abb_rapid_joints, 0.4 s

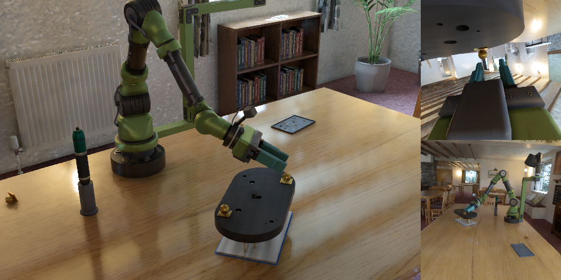R joints 12 22 21 128 121 40 9, 463 167 147, 67 58 -45, -66 76 0, 36. Camera 1268 -612 718, -74 52 -42, 58 81 -2
MoveAbsJ [11.7,21.8,20.8,128.1,121.5,40.0,9.5], vmax, fine, tool0;
g_MoveTo 35.9;

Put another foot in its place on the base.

MoveAbsJ [17.3,14.3,27.1,128.8,81.1,43.5,35.3], vmax, fine, tool0;
g_MoveTo 44.8;
